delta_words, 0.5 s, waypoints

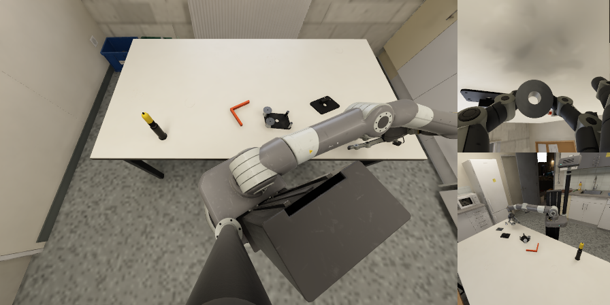R 655 686 396, -58 74 34, -60 -11 -79, 26, tips 0 -27 175, 30 94 176, 0 23 178, -30 95 176. Base. Head -30 68. Camera 764, 0 93 37, 100 0 0

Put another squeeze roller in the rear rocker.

R left 39 up 19 away 10 tipnear 7 ccw 31 tipright 14 close 15t500520493i500500500m500471487r500500500 B500500500
